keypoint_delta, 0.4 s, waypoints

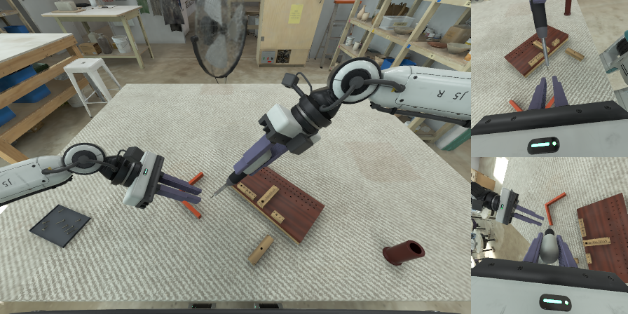R 25 321 250, -60 80 -5, 75 58 33, 34. L -114 431 239, 72 69 5, 8 0 -100, 16. Base. Head 0 48. Camera 556, 0 74 67, 100 0 0

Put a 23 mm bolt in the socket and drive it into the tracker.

R492475500607567518563514496 L435497497479520493473524502
